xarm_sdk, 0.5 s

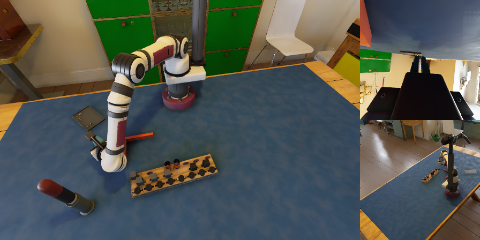R 208 -386 35, -74 -50 -45, 56 -83 -1, 6. Camera 654 -95 614, -63 9 -77, 18 98 -3
arm.set_servo_cartesian([208.4, -386.4, 35.1, -178.1, 63.1, 35.9])
arm.set_gripper_position(64)

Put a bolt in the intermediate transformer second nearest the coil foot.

arm.set_servo_cartesian([252.9, -344.6, 69.9, -168.3, 47.0, 55.0])
arm.set_gripper_position(0)
